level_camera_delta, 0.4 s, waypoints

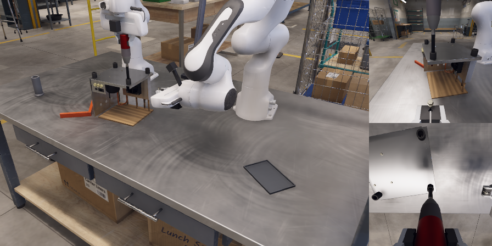R -217 296 1159, 0 100 1, 82 1 -58, 34. L -85 449 1053, -80 16 58, 58 1 81, 2. Camera 1408, 0 48 88, 100 0 0

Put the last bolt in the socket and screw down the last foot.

R500500500500500500466 L500500500500500500498
